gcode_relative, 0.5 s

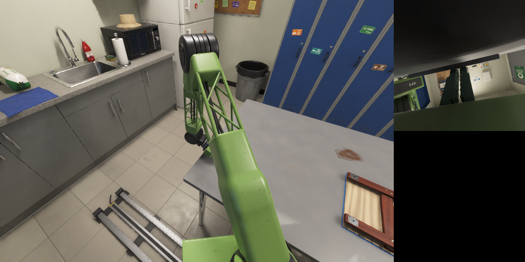R 580 -41 10, -46 -77 -45, 86 -51 0, 6. Base. Head -5 42. Camera 23 187 748, 74 -7 -67, -9 -100 0

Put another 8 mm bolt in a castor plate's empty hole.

G91 G1 X-0.4 Y0.0 Z11.4 A0.0 B0.0 C0.0 S0.0
